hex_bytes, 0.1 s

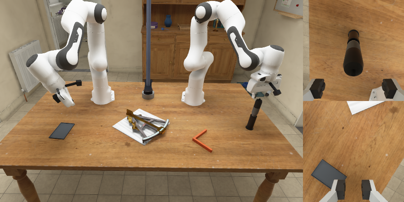R -422 563 890, 37 91 21, 49 0 -87, 22. L 651 573 999, 1 100 -1, -97 0 -26, 80. Camera 822, 1 53 85, 100 -1 0

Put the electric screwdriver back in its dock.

800800800800800800B977FC7FE7C5800800800000
